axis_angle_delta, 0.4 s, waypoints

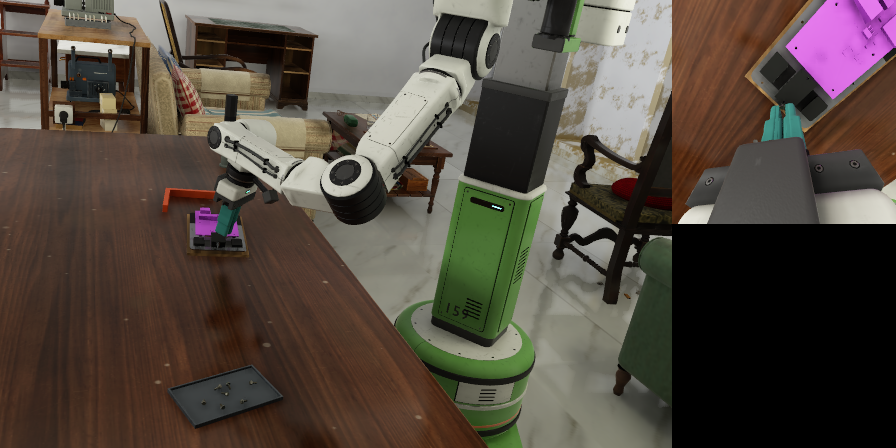R 521 -396 65, 5 -23 -97, -98 -20 0, 6. Base. Camera 1533 517 629, -79 -49 -36, -56 81 13

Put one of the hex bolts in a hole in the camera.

position: 0.0 0.0 -0.6; gripper: 0.0
base: 0.0 0.0 0.0
